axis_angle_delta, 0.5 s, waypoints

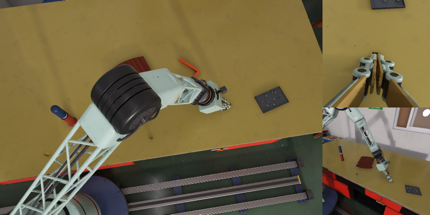R 445 -852 28, 1 -57 -82, -100 -1 0, 0. Base. Camera 107 -487 1235, 30 -4 -95, -14 -99 -1

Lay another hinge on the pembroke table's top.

position: 0.0 0.1 4.4
